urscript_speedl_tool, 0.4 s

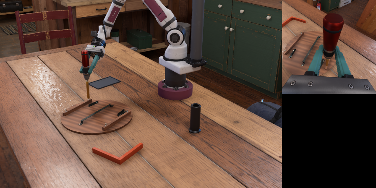R -257 580 1534, -30 52 -80, -94 0 35, 30. Camera 1509, -1 41 91, 100 2 0

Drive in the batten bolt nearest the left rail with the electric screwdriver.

speedl(in_tool([-0.006, 0.000, 0.004, 0.00, 0.00, 0.00]), a=5)
rq_move(255)
